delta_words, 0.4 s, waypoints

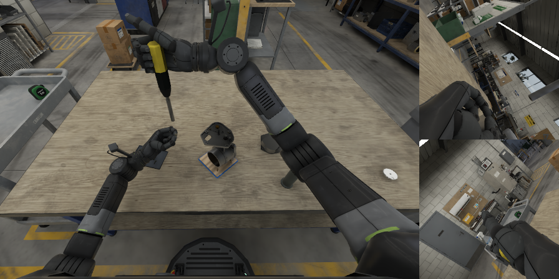R -171 166 355, -82 1 -57, -57 1 82, 0, tips 66 95 80, 22 47 75, 5 45 75, -12 45 75, -29 48 75. L -112 465 390, 97 -25 -2, -2 0 -100, 0, tips 19 -40 105, 19 -54 107, 7 -45 63, -10 -43 56, -22 -42 51. Base. Head 0 50. Camera 1410, 0 78 63, 100 0 0

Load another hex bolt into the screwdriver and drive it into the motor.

R right 0 tipaway 0t499500501i500501497m500500496r500500497l500500499 L right 2 up 44 away 1 ccw 8 tipleft 1t500497499i501504497m500500500r500500500l500500500 B500500500
